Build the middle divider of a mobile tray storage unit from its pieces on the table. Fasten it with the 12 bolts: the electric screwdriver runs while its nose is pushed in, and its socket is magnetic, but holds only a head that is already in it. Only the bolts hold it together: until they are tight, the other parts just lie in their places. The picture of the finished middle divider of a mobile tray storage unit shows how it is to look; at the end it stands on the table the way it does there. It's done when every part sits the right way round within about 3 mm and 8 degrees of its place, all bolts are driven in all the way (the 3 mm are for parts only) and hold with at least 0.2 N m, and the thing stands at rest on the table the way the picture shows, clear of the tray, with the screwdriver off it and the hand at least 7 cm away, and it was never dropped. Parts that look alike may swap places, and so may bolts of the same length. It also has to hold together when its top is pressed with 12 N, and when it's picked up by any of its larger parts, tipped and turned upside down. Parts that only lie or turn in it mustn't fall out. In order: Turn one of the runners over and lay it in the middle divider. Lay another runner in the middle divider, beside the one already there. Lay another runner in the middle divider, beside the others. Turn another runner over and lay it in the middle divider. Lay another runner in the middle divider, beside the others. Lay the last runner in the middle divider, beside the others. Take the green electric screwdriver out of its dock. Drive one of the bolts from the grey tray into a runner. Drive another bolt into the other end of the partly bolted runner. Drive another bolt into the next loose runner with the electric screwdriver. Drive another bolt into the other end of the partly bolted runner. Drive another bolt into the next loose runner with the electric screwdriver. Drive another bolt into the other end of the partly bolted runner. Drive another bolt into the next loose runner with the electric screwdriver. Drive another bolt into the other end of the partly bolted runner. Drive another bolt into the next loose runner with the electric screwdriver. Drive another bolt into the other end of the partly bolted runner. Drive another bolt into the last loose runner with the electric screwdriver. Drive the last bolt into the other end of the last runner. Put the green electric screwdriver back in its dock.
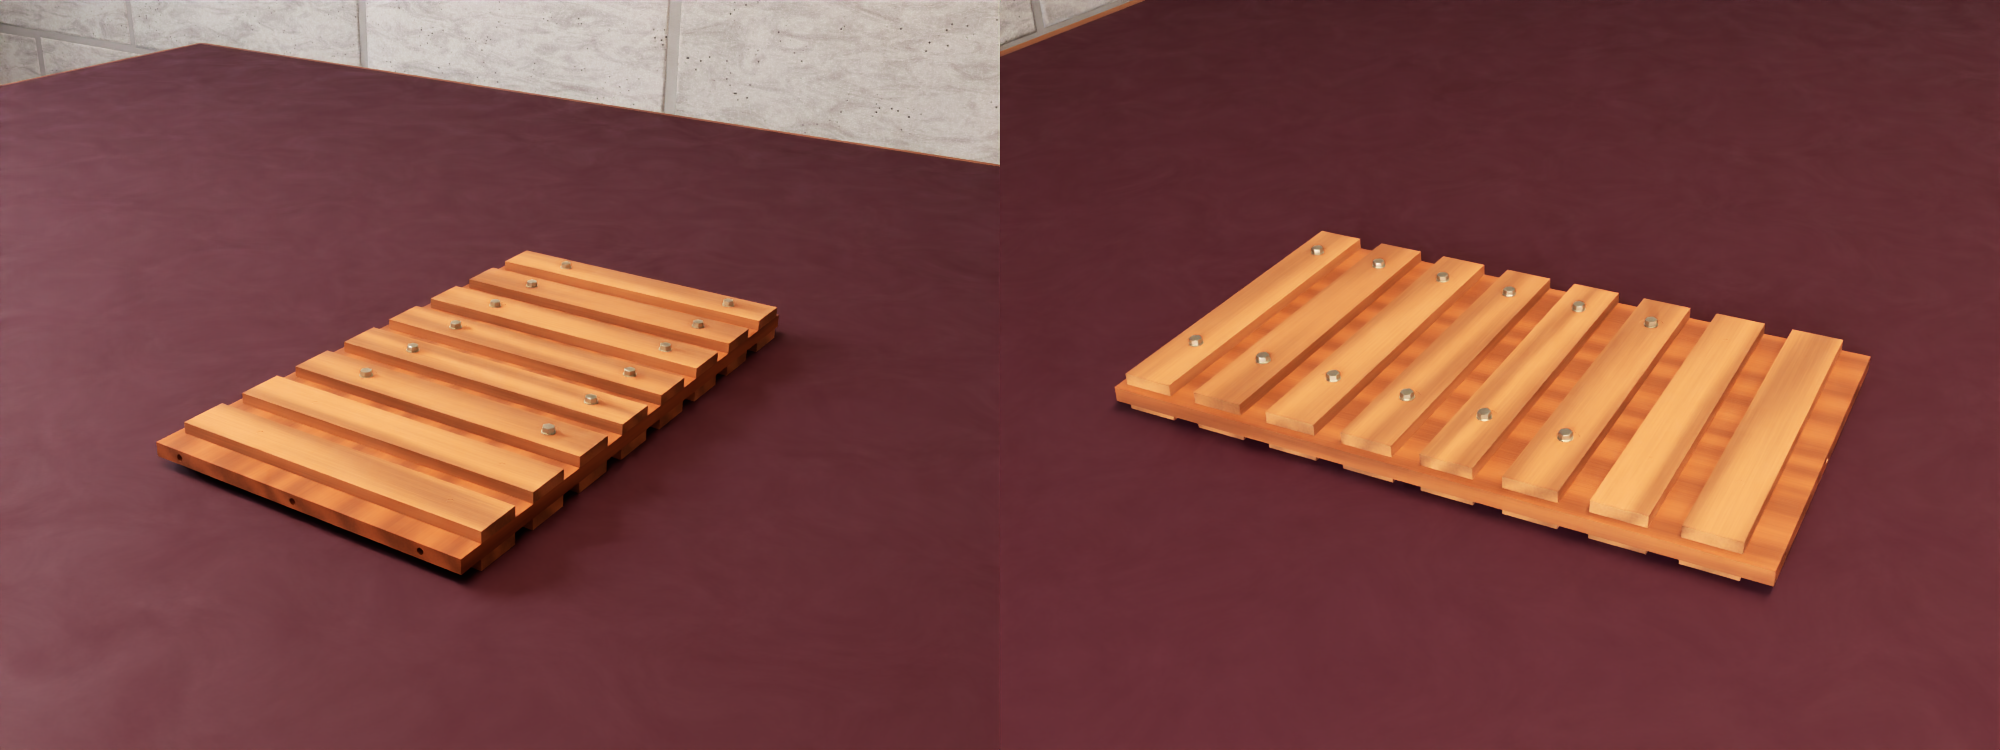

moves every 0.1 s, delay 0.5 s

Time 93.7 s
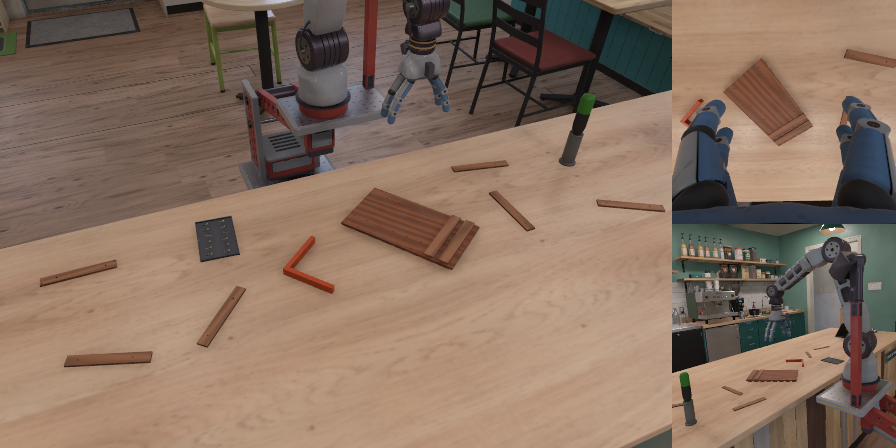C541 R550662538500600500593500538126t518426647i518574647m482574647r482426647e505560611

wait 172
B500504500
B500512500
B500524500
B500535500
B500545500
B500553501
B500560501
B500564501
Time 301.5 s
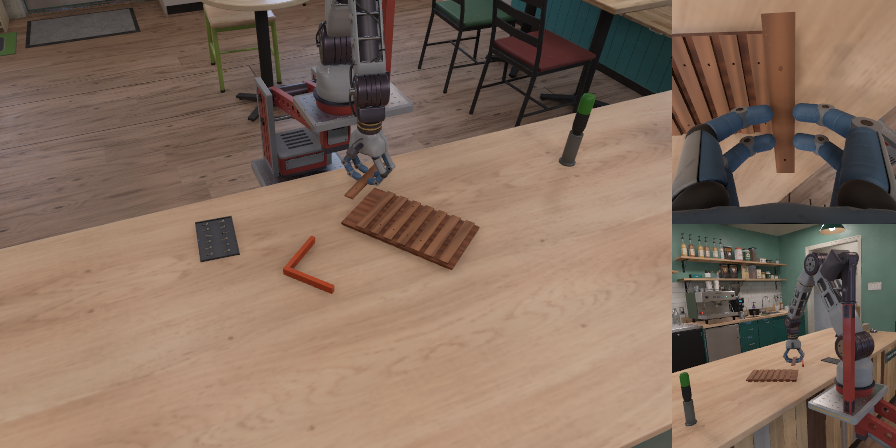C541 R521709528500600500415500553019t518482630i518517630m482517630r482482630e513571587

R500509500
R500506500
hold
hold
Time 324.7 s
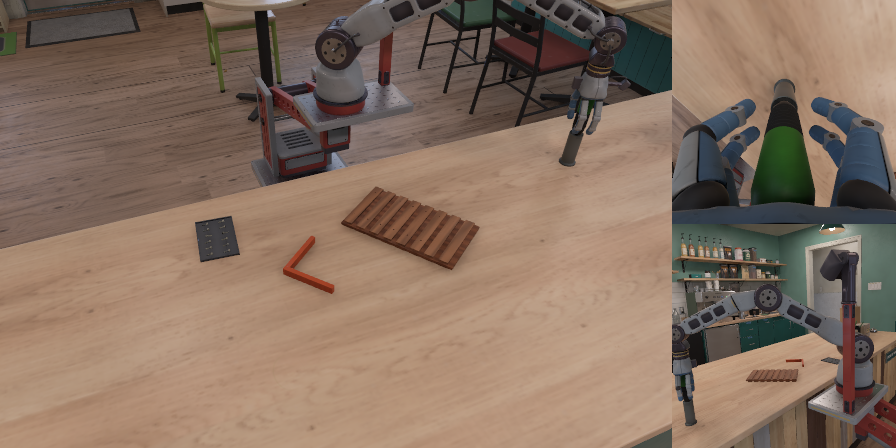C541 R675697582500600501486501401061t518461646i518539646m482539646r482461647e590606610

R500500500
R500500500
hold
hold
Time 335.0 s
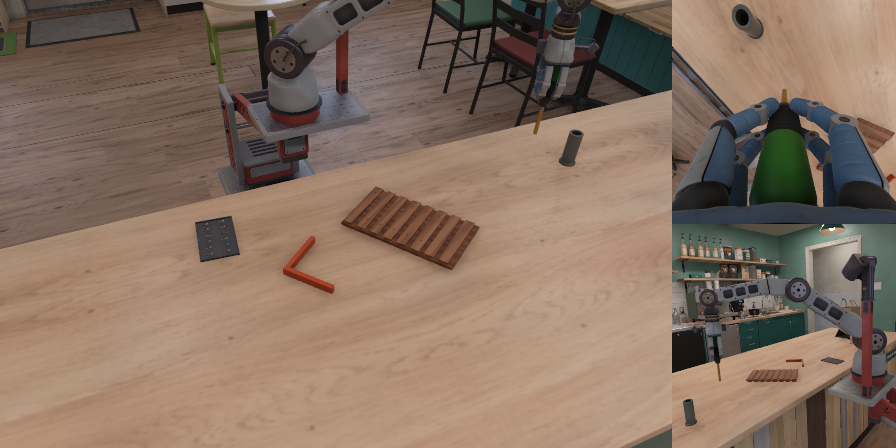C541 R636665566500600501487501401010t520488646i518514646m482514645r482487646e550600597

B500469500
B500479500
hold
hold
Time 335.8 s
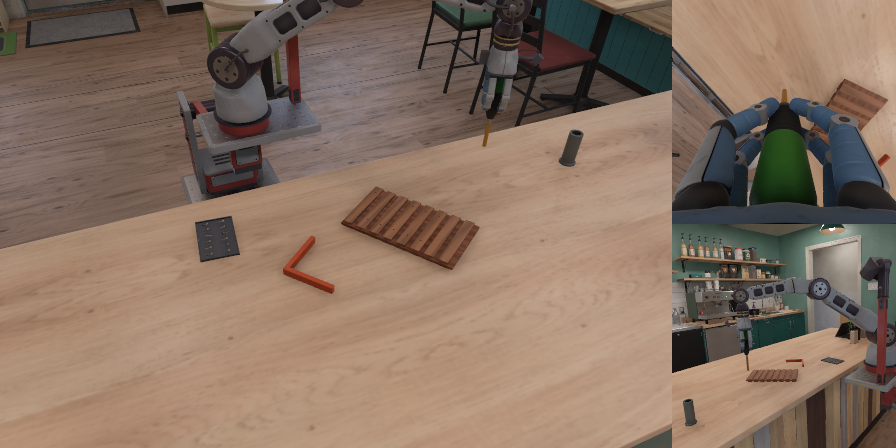C541 R600665551500600501487501401010t520488646i518514646m482514645r482487646e511600582

hold
hold
hold
hold
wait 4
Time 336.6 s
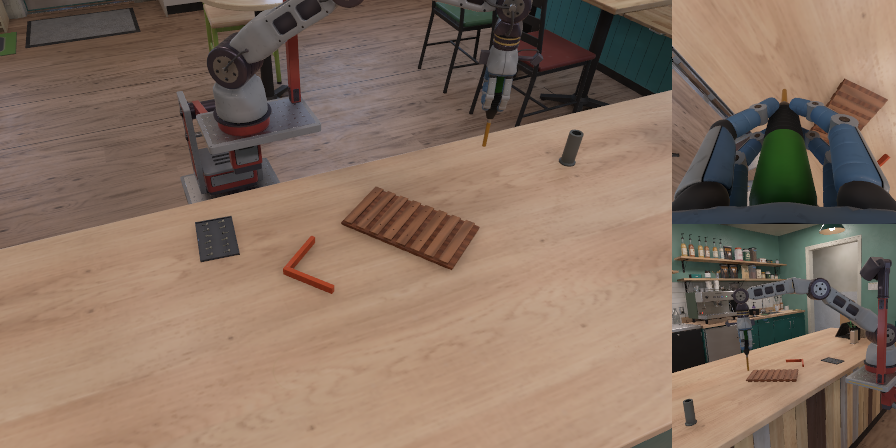C541 R601665551500600501487501401010t520488646i518514646m482514645r482487646e511600582

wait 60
R499498500
R493497498
R486495496
R479495493500499500500
R473495491
R465497489500498500500
R458499487500498500500
R453500486500497500500
R451500485500497500500
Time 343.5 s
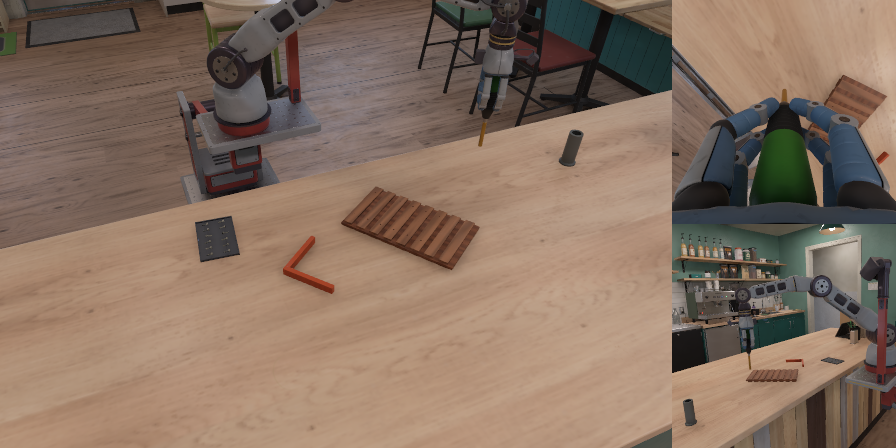C541 R597664550500600501487501401010t520488646i518514646m482514645r482487646e509597581

R450501485500497500500
R449503484500497501500
R449504484500497501500
R450504484500496500500
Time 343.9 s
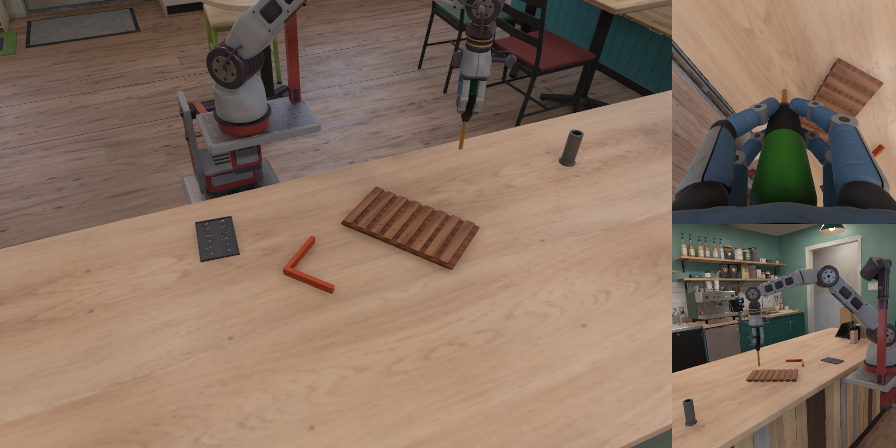C541 R581664545500600501489501401010t520488646i518514646m482514645r482487646e497585581

R451504485500496500500
R451504484500496501500
R450504484500496501500
R449504484499496500500
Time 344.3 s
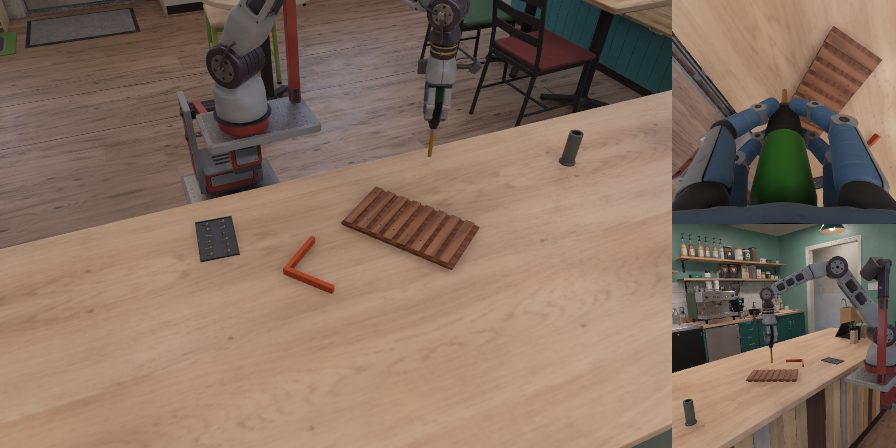C541 R560666538500600501494501400010t520488646i518514646m482514645r482487646e483575581

R450504485499496500500
R450504485500496501500
R450504485500496501500
R450504485500496500500
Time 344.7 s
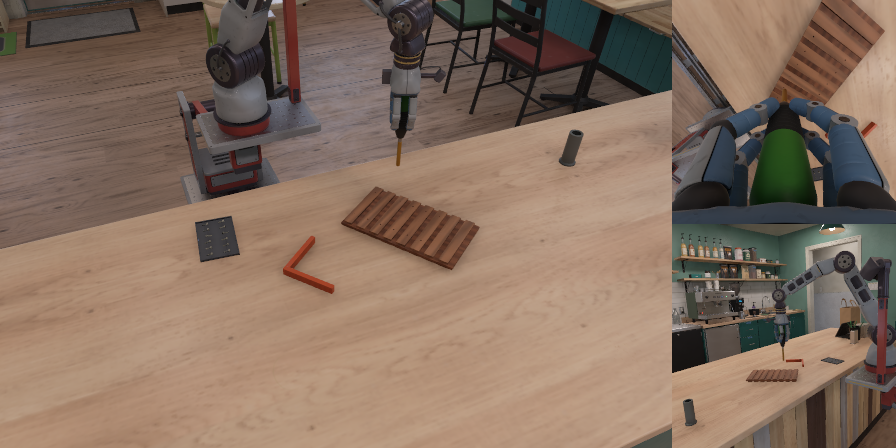C541 R539668532500600501500501400010t520488646i518514646m482514645r482487646e470568582

R450504485500496500500
R450504485500496501500
R450505485500495501500
R450505485499495500500
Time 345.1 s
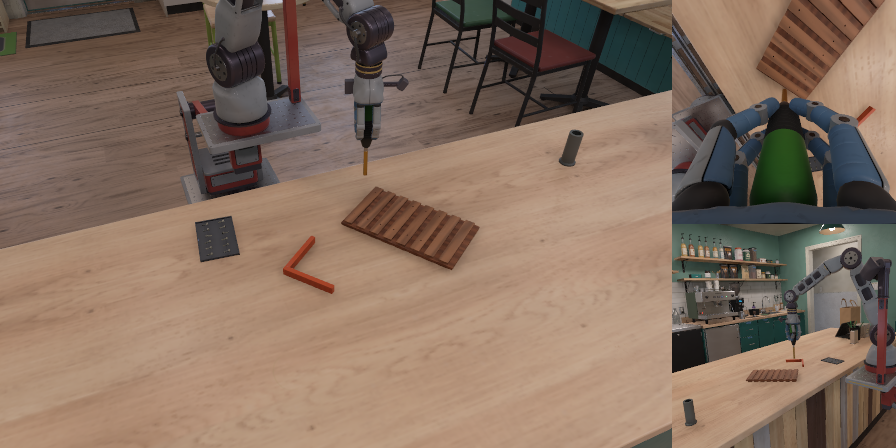C541 R517670525500600501506501400010t520488646i518514646m482514645r482487646e458564583

R450505485499496500500
R450505485500496501500
R451505484500496501500
R450506485500497501500
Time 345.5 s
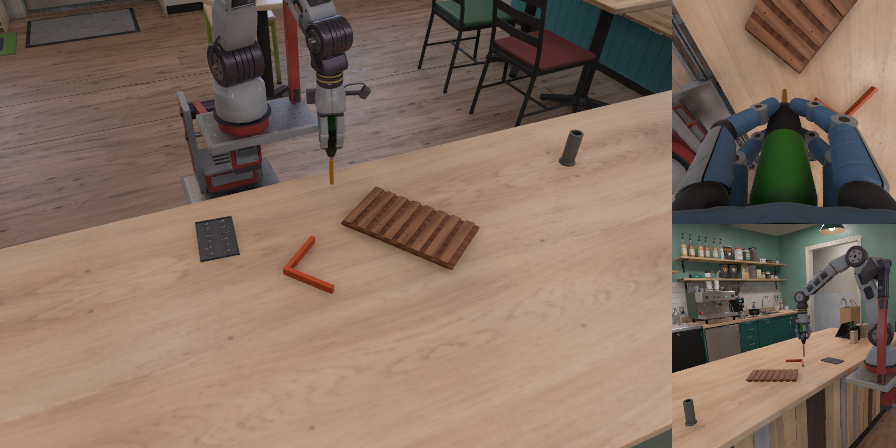C541 R496673518500600501512501401010t520488646i518514646m482514645r482487646e449561584

R450506485500497501500
R451506484500496501500
R451506484499496500500
R450506484499497500500
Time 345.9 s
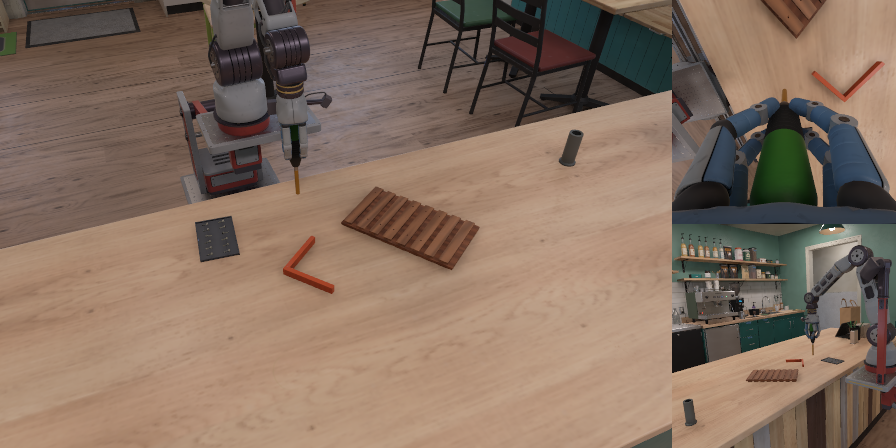C541 R475675512501600500519500402009t520488646i518514646m482514645r482487646e442560583

R450507485500498501500
R452509485500498501500
R457508486500498501500
R463507487500498501500
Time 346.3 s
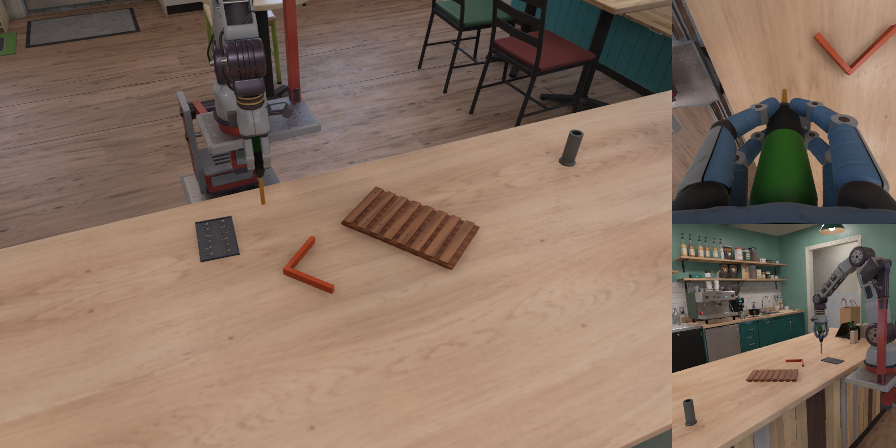C541 R454678505500600501524500403009t520488646i518514646m482514645r482487646e437561580

R472506490
R479505493499499501500
R484504495
R488504496500499500500
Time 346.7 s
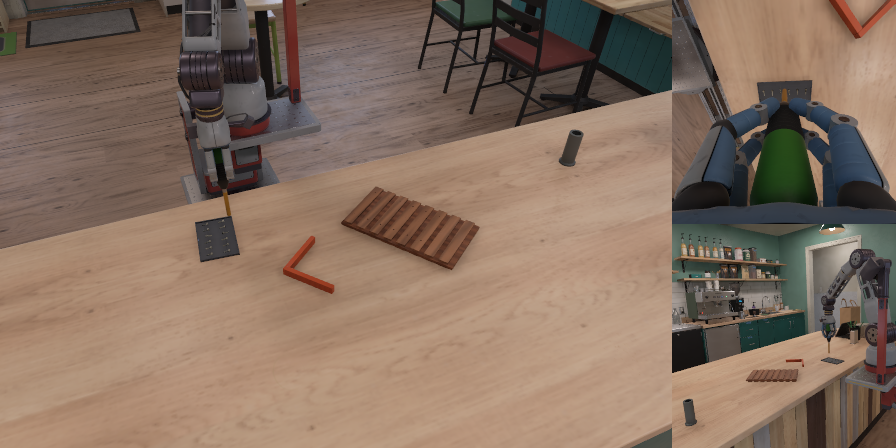C541 R433682499501600500527500404009t520488646i518514646m482514645r482487646e431562575

R493503498
hold
hold
hold
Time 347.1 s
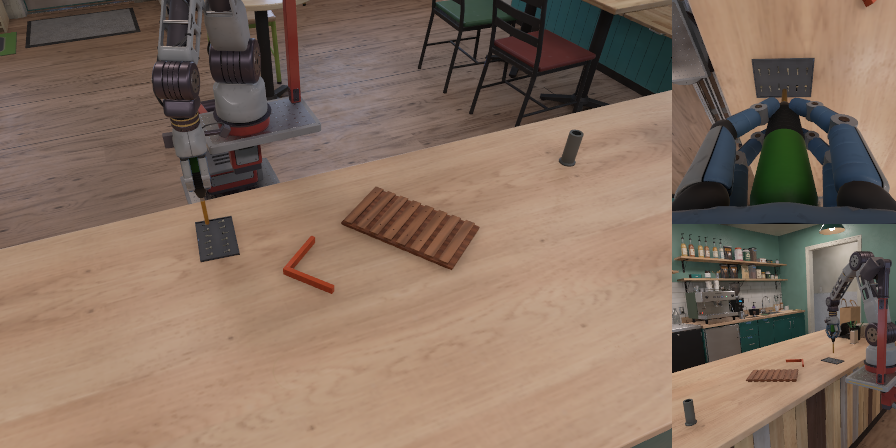C541 R421685495500600500529500404009t520488646i518514646m482514645r482487646e427564570

hold
hold
hold
hold
hold
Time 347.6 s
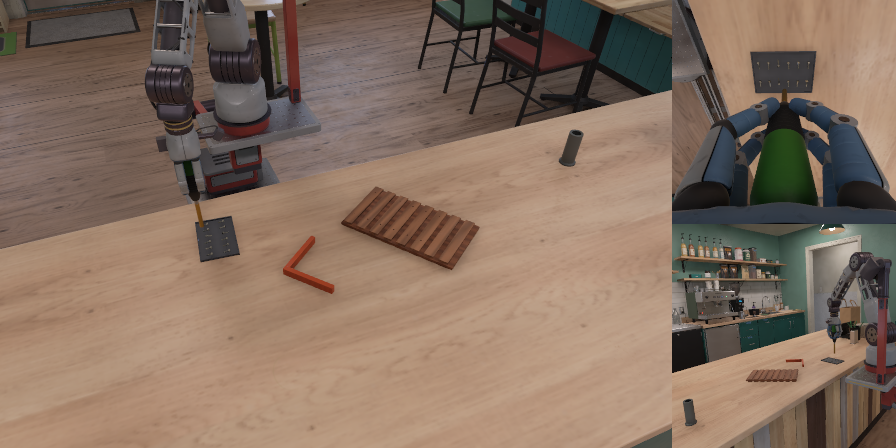C541 R419686494500600500530500405009t520488646i518514646m482514645r482487646e426565568

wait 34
R501498500500498501500
R503497500499495502500
R505497501499491503500
R508498503499486505500
R511499504499482506500
R514500504499478508500
R515502504499474509500
R516503505500472510500
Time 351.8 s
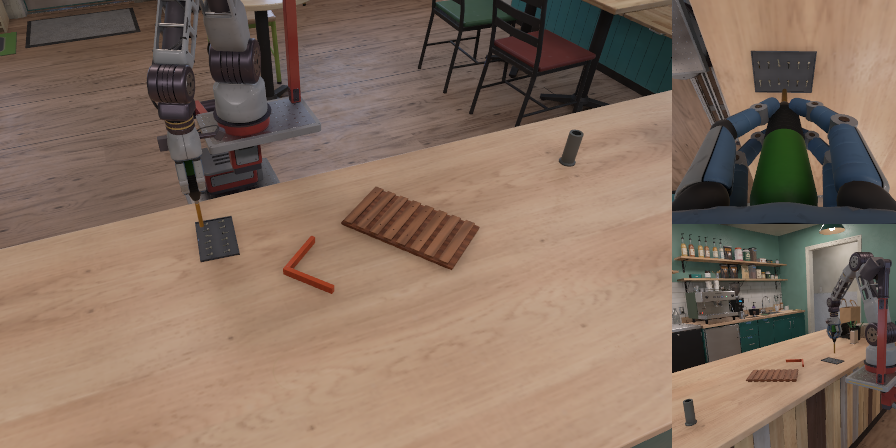C541 R419686494499600500533500406009t520488646i518514646m482514645r482487646e426565568

R515504505501471511500
R516505505503471512500
R516505505504472513500
R515505504505472513500
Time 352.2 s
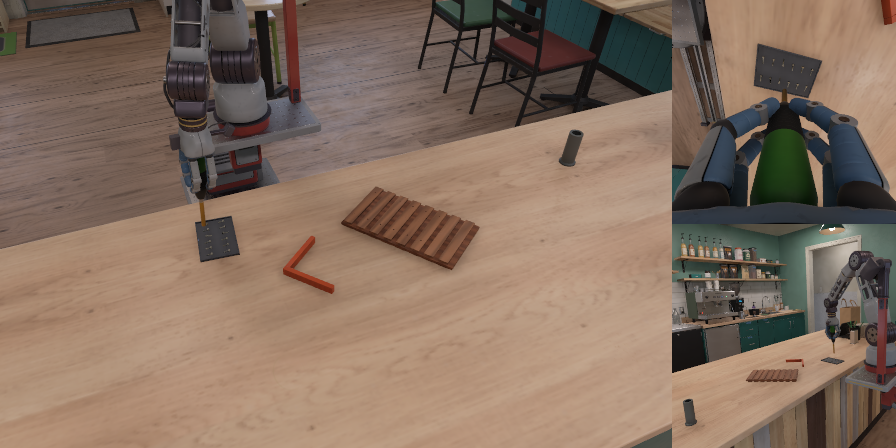C541 R423686496490599497556503417009t520488646i518514646m482514645r482487646e430564571

R514506505506472513500
R515507505507472513500
R515507505507473513500
R514507504508473514500
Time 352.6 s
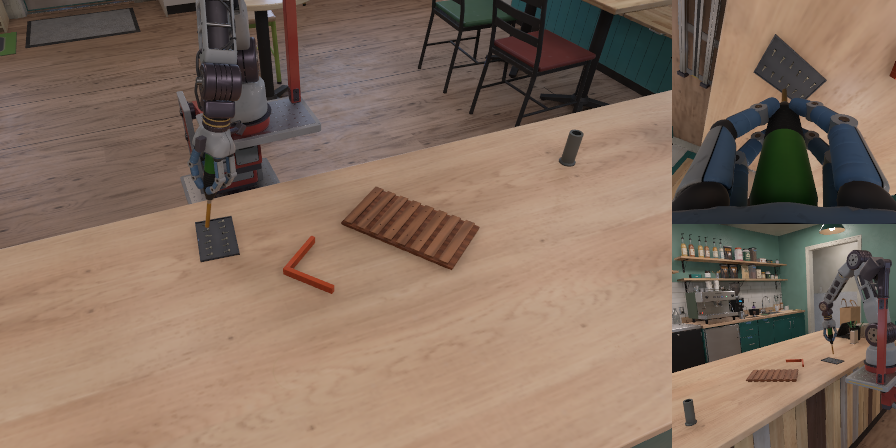C541 R430688498477597491584515447009t520488646i518514646m482514645r482487646e435563572

R514508504510474515500
R514509504511475515500
R514509504511475515500
R513509504512476515500
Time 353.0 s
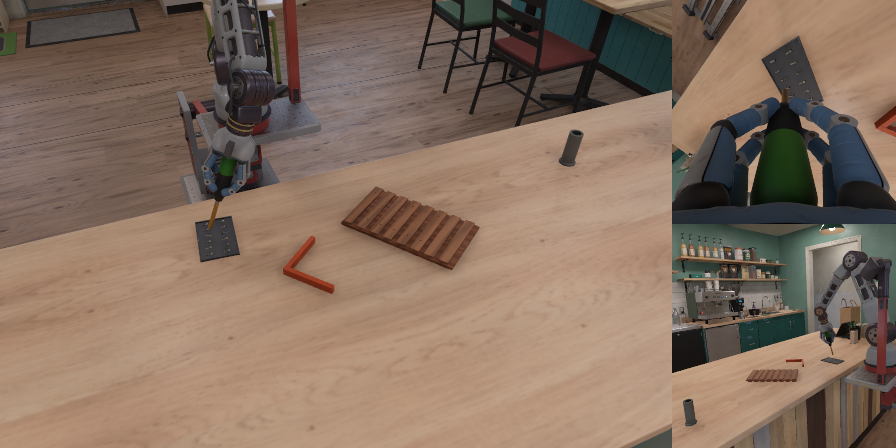C541 R435691500463592486593536487009t520488646i518514646m482514645r482488646e441564570

R513510504513477516500
R512511504514477516500
R512511504515477516500
R511511504516479517500
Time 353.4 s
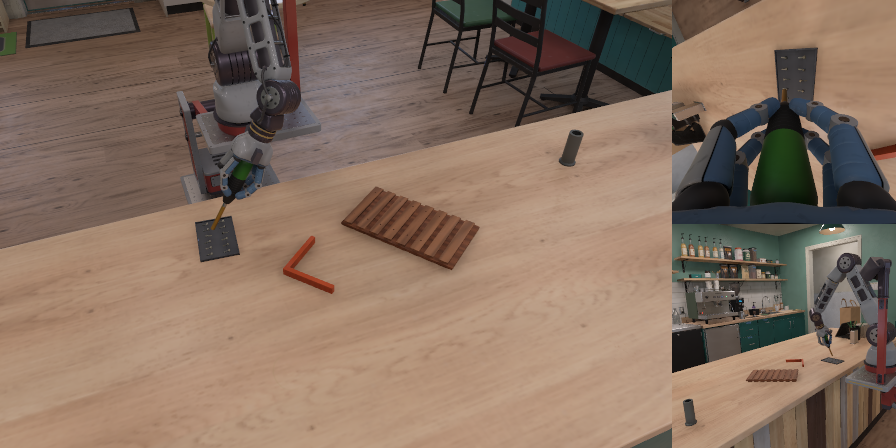C541 R441695502450585482580553527009t520489646i518514646m482514645r482488646e449567566

R512511504517480517500
R511512504517480517500
R511513503518481518500
R511514503518482518500
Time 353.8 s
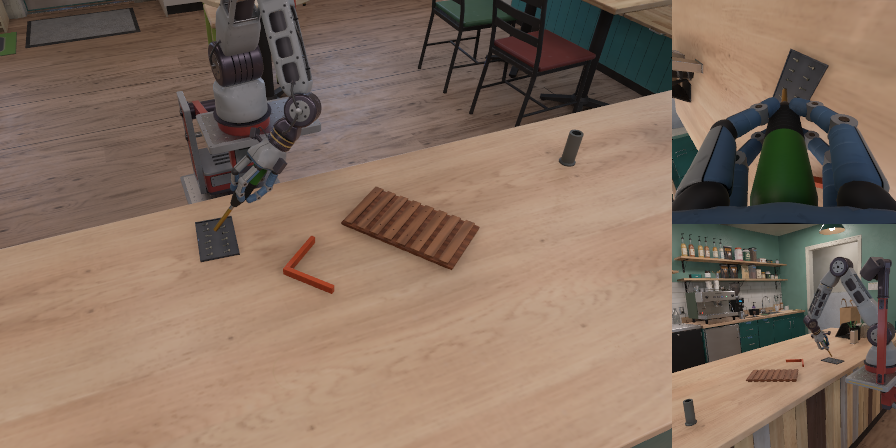C541 R446699503438575477551560562009t520489646i518514646m482514645r482488646e458572561

R510513503518484517500
R508513503518485516500
R508513502516487515500
R506511502514490513500
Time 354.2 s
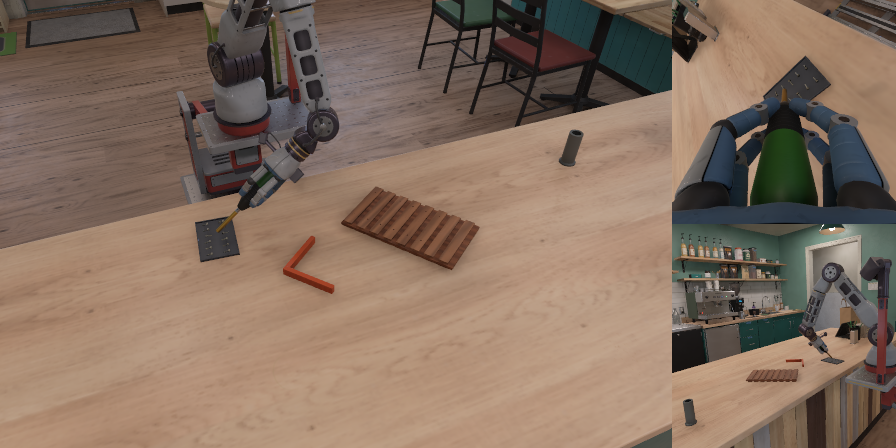C541 R450703505428564473513550585009t520489646i518514646m482514645r482488646e469579556

R505509502511493510500
R503506501508495507500
R502504501505497505500
R501503501504498503500
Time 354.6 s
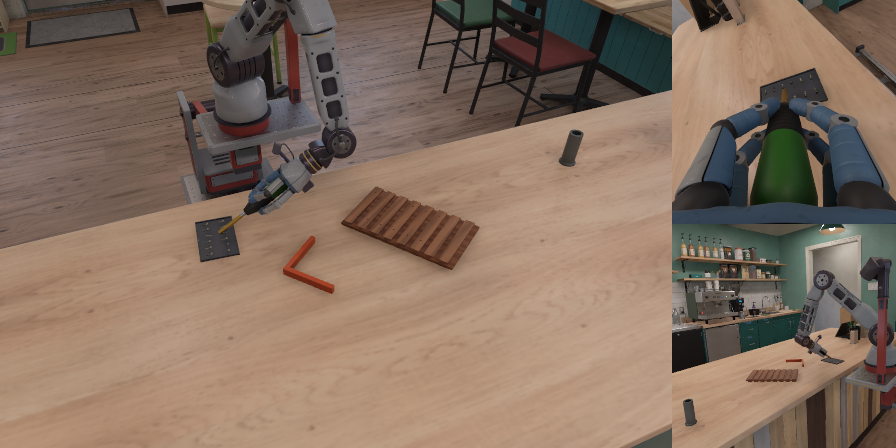C541 R454709506420552470481525595009t520489646i518514646m482514645r482488646e480589551

R501502500503498502500
hold
hold
hold
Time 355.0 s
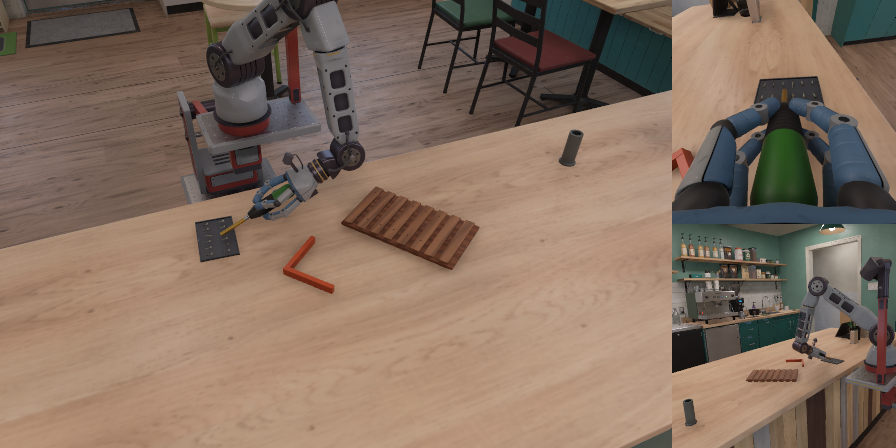C541 R456713506416544469467504594009t520489646i518514646m482513645r482488646e487596549

hold
hold
hold
hold
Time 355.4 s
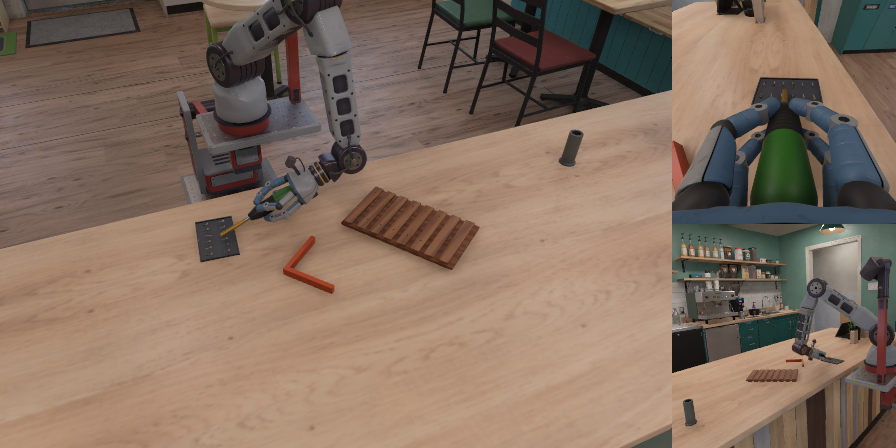C541 R456714506415542468465499593009t520489646i518514646m482513645r482488646e488598548

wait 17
R499500500
R497501499
R496501499500499499500
R495501499
R494500499500499500500
R494501499500499500500
R496502499
R497503498
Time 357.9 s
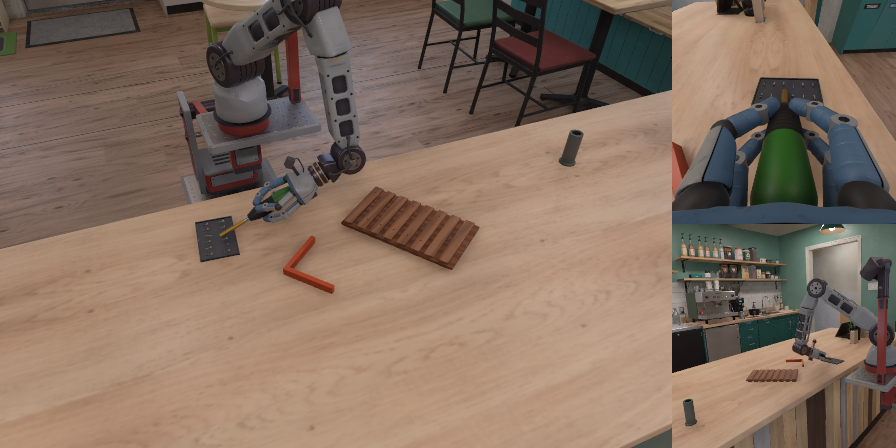C541 R455714506415543468464499593009t520489646i518514646m482513645r482488646e488598548

R497502498
R498501499
R499501500
R500502500
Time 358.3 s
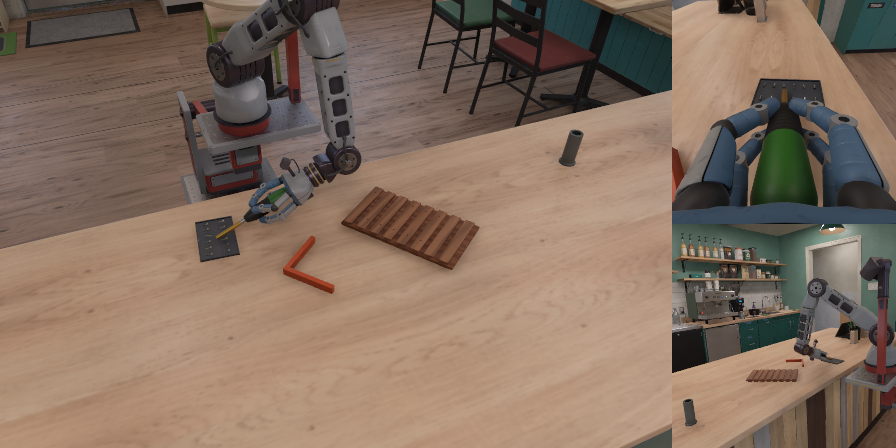C541 R453715505416543467463500593009t520489646i518514646m482513645r482488646e487598547

R500499500
hold
hold
hold
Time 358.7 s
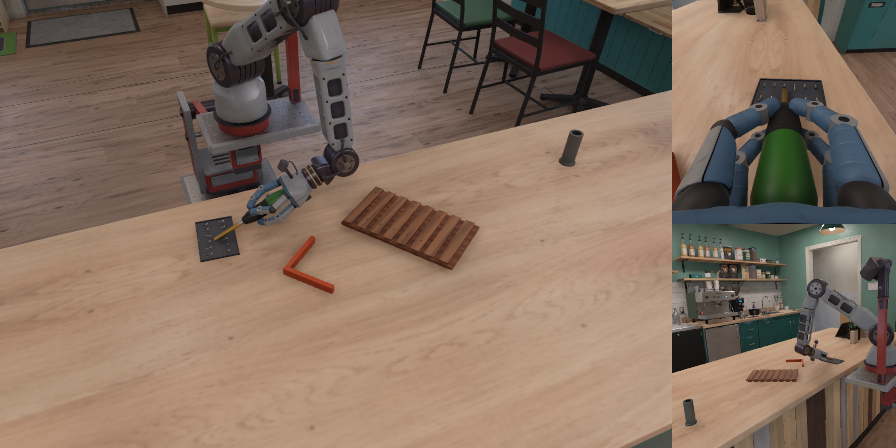C541 R452716505416543467463500593009t520489646i518514646m482513645r482488646e486599546

hold
hold
hold
hold
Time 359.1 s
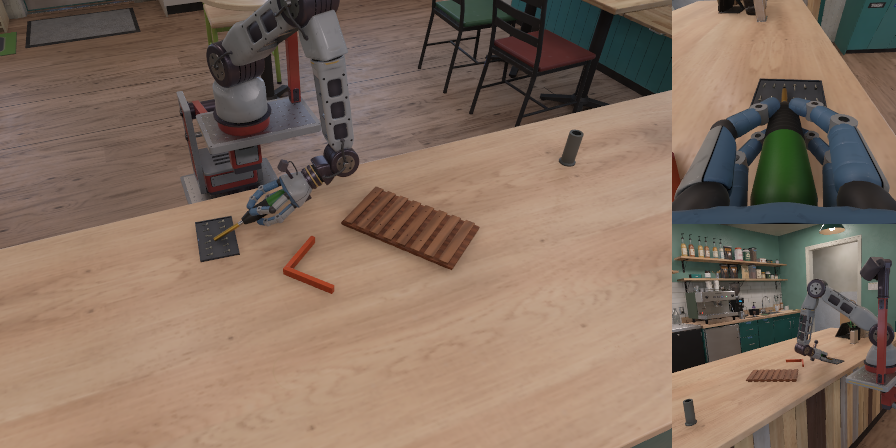C541 R452716505416543467463500593009t520489646i518513646m482513645r482488646e486599546

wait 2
R500499500
R498498501
R496497500
R495497499
R495498498
R495499498
R495500497
R496500497
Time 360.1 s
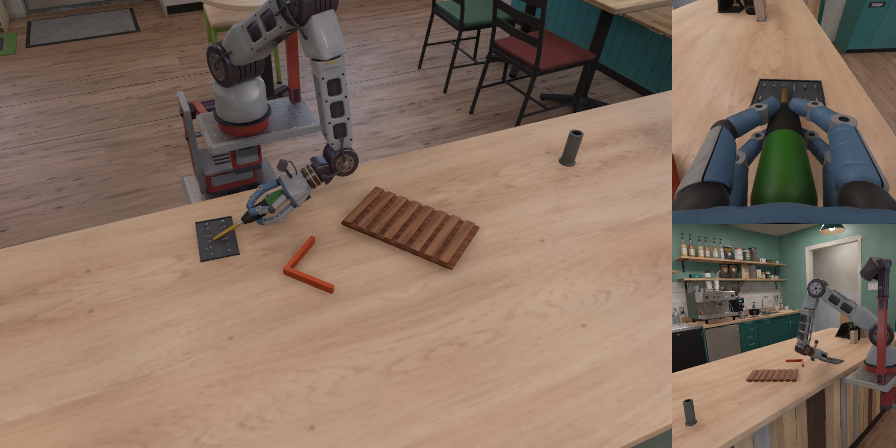C541 R451716505416543467463500593009t520489646i518513646m482513645r482488646e486598546

R497500497
R497501498
R497501499
hold
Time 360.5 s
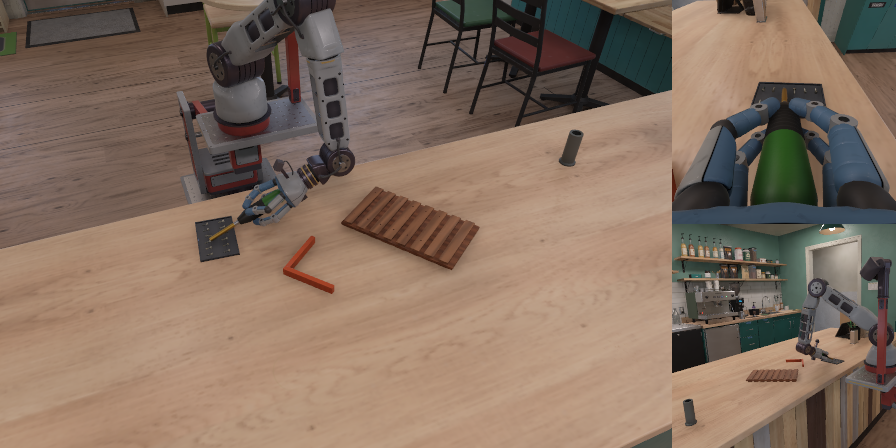C541 R449715504416543467463500593009t520489646i518513646m482513645r482488646e485598545

R499500500
hold
R499500500
R499500500
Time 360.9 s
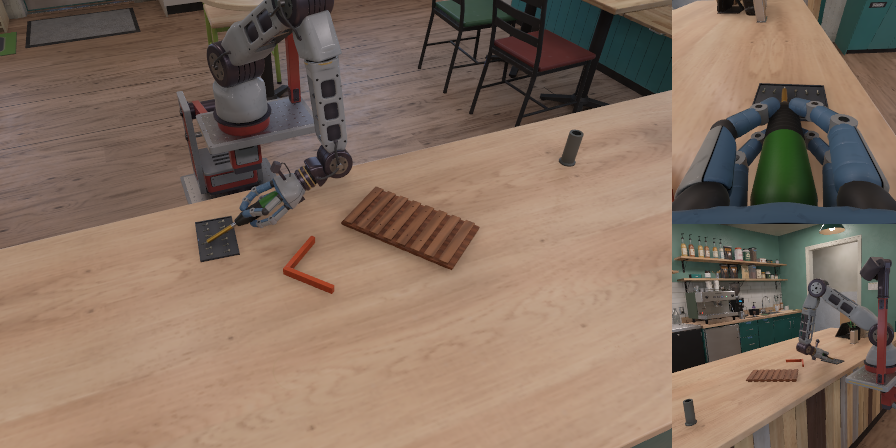C541 R447716503416543467463500593009t520489646i518513646m482513645r482488646e484598544

R499500500500500499500
R499499500
R499499499
R499500499
R499500499
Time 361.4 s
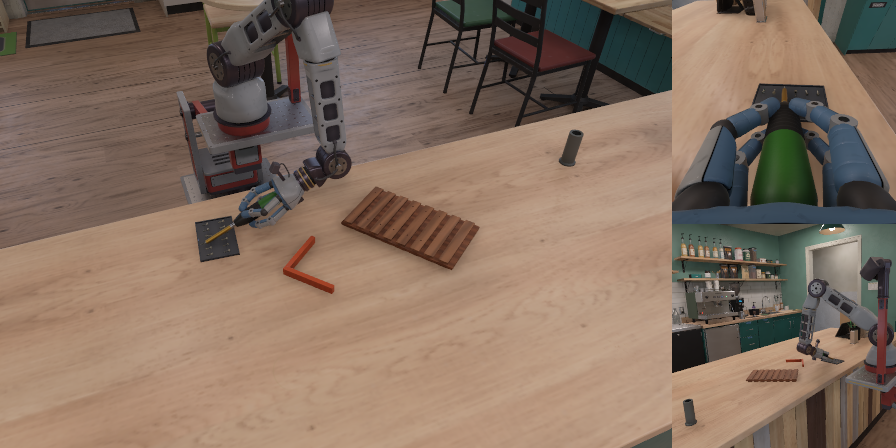C541 R447716503416543467463500593009t520489646i518513646m482513645r482488646e483598543

hold
R500499500
hold
hold
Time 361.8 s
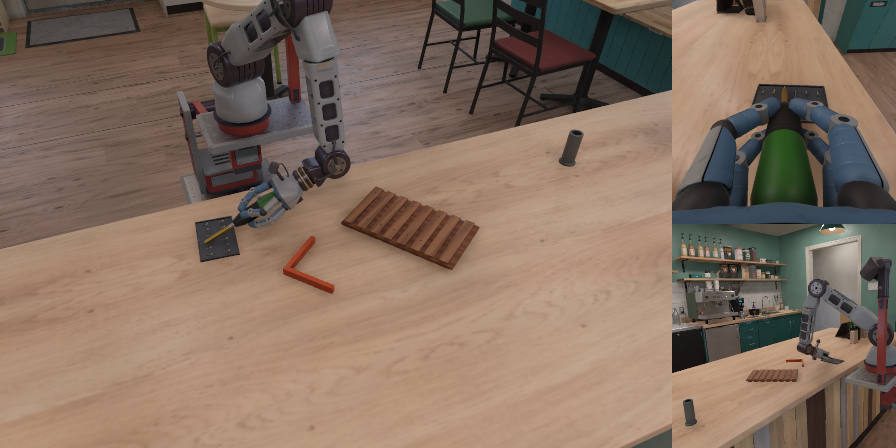C541 R446716503416543467463500593009t520489646i518513646m482513645r482488646e483598543

hold
hold
hold
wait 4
R501500500
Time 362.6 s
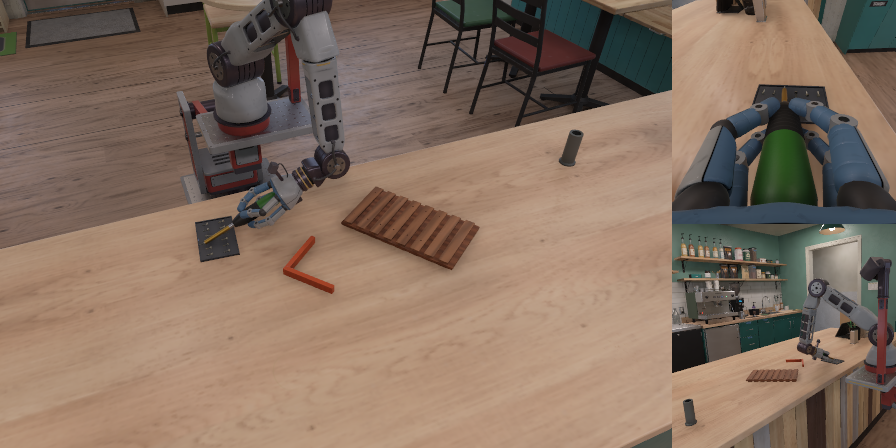C541 R446716502416543467463500593009t520489645i518513646m482513645r482488646e483598543

R502500500499501499500
R502500498496505498500
R502500496492508497500
R502500494490510496500
R502500494489511496500
R501500495492509496500
hold
R500499501502498501500
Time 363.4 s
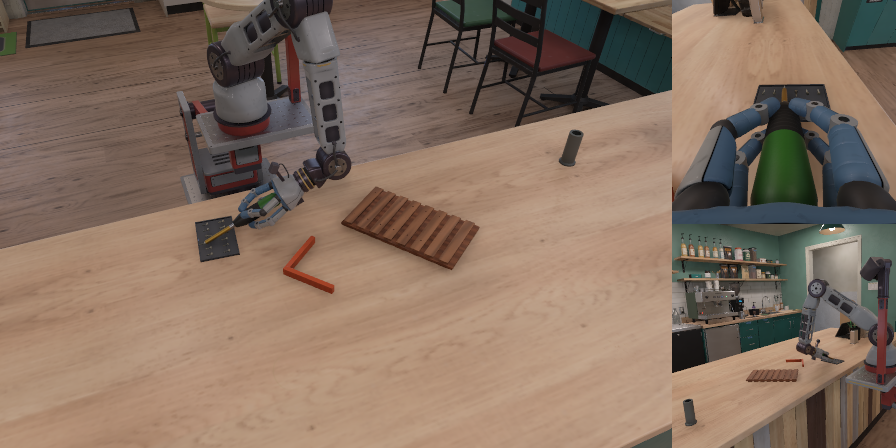C541 R447716502415543469467505594009t520489645i518513646m482513645r482488646e483598543

hold
hold
R500499500500500499500
hold
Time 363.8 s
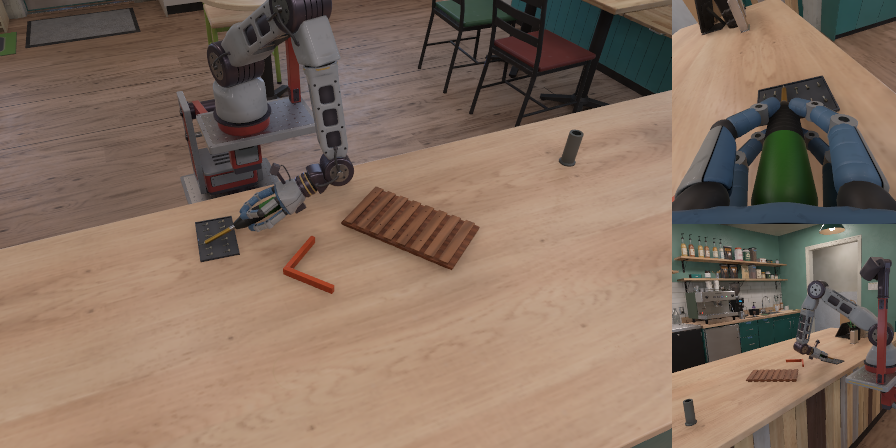C541 R447716500414543474481518596008t520489645i518513646m482513645r482488646e482600541

hold
hold
hold
hold
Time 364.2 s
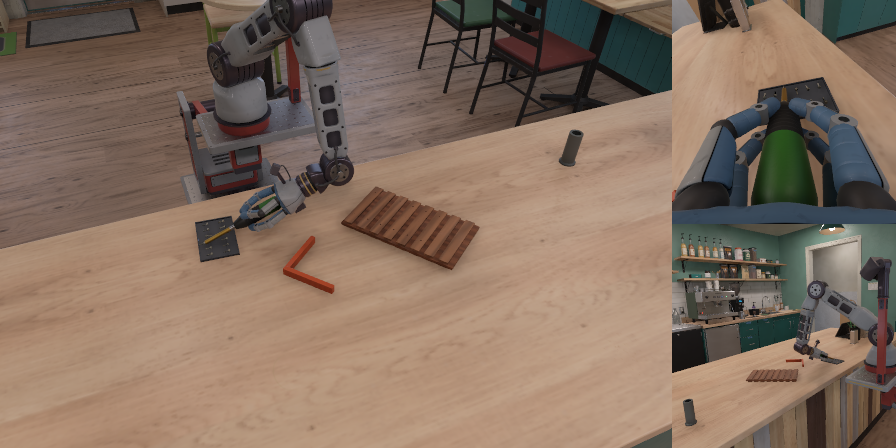C541 R447716500414543473478516596008t520489645i518513646m482513645r482488646e483600541

hold
R501498501
R501497501
R501497500
hold
R499499499
hold
R499501500
hold
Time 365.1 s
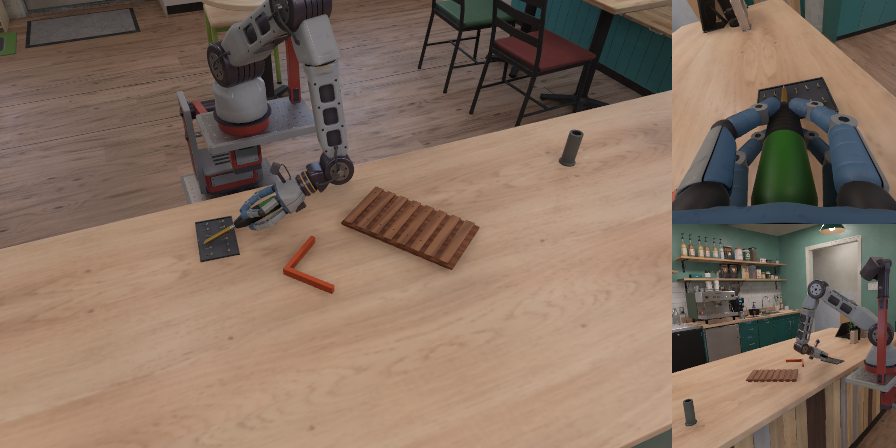C541 R448716500414543473478516596008t520489645i518513646m482513645r482488646e483600542

R500502500
hold
R500500500
hold
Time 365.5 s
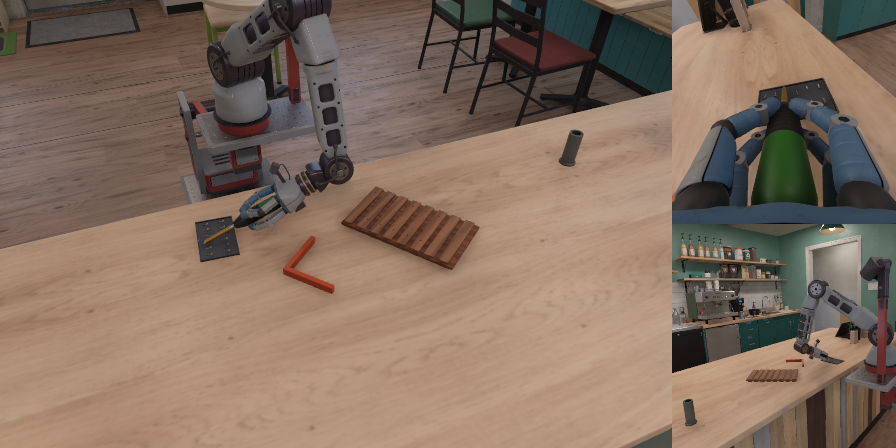C541 R447715500414543473478516596008t520489645i518513646m482513645r482488646e482599541

R499499500
hold
hold
R499500500
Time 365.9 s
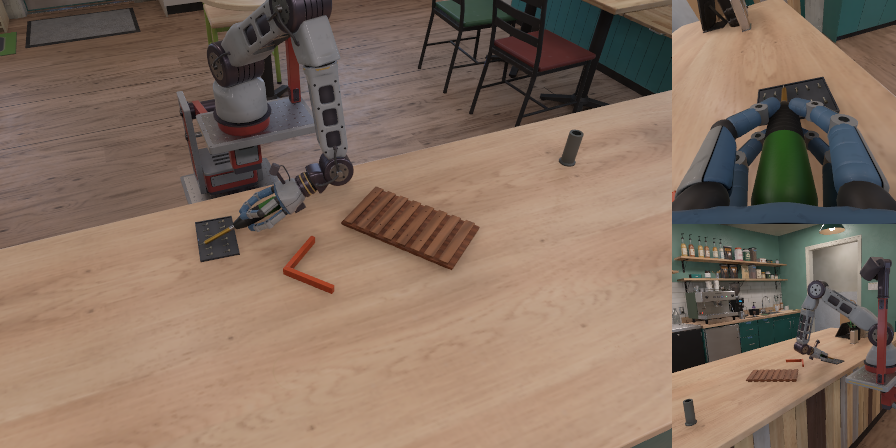C541 R447716500414543473478516596008t520489645i518513646m482513645r482488646e483600541

hold
R500499500
hold
hold
R500500500
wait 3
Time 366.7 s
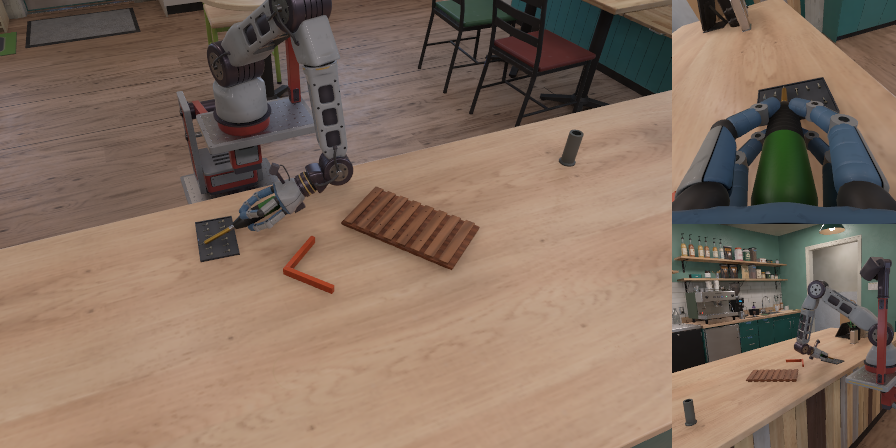C541 R447716500414543473478516596008t520489645i518513646m482513645r482488646e482600541

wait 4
R501500500499500499500
R501500500495502498500
R501499501490505497500
R500499500488506496500
R500499500489506496500
R499499500493504497500
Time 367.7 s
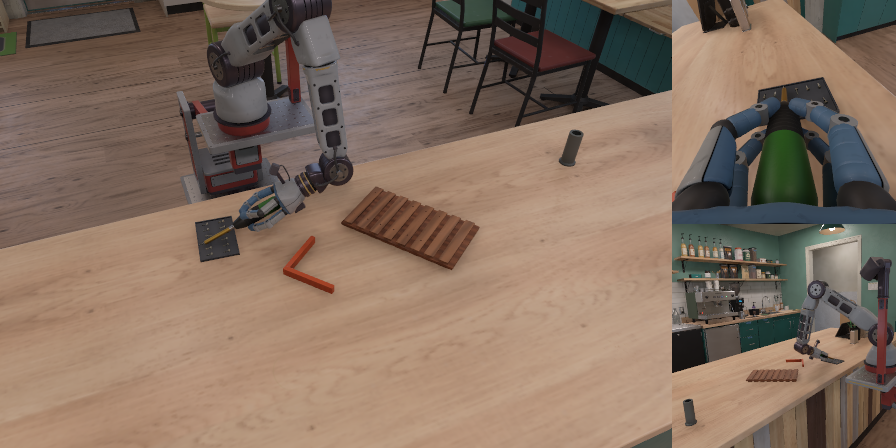C541 R447716500414543473478516596008t520489645i518513646m482513645r482488646e482600541

hold
R499500500
R499500500500500500500
hold
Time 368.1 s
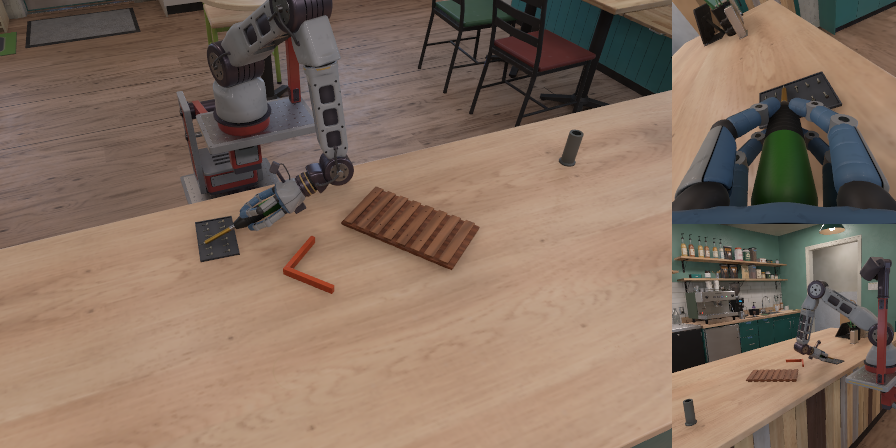C541 R447716500414543473485530594008t520489645i518513646m482513645r482488646e483600541

R500500500
hold
hold
R500499500
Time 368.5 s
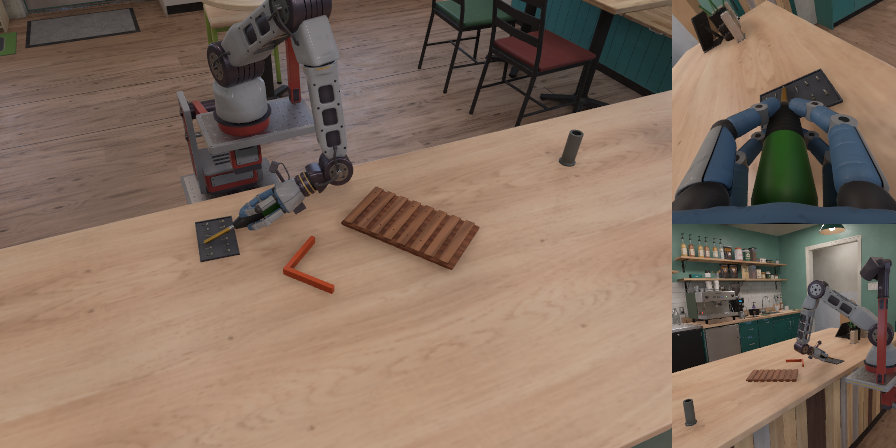C541 R447716500414543473488535593008t520489645i518513646m482513645r482488646e482600541

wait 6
R501500500
R501500500497501499500
R501500500492504497500
R500499501489506496500
